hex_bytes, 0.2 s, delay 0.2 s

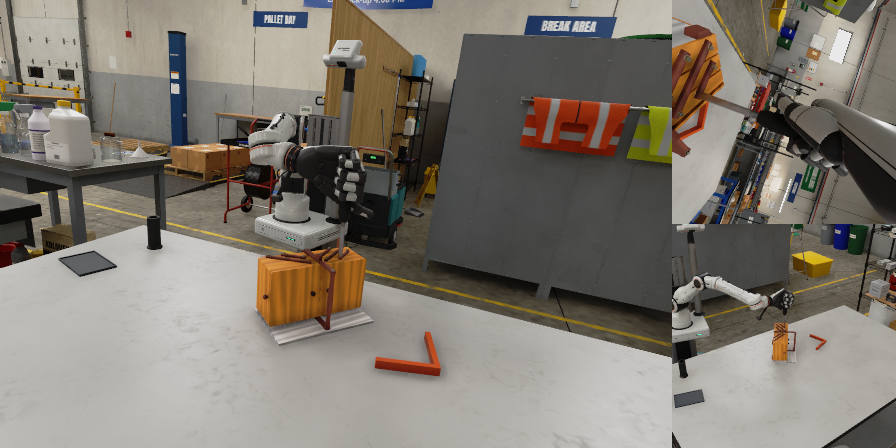R 71 199 800, 44 29 -85, 90 -9 43, 0, tips 92 136 113, 31 50 89, 8 54 78, -17 56 79, -41 61 67. Base. Camera 503, 3 30 95, 100 -10 0

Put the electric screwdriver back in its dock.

7F38027F8800800800FFF800800800800800800800800800800800800800800800800800800
